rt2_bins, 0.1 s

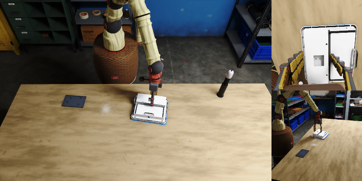R 496 281 823, 0 0 -100, 99 -17 0, 84. Base. Camera 1373 171 1893, -66 0 -75, 0 100 0

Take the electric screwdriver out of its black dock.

0 128 128 133 128 128 128 92 128 128 128
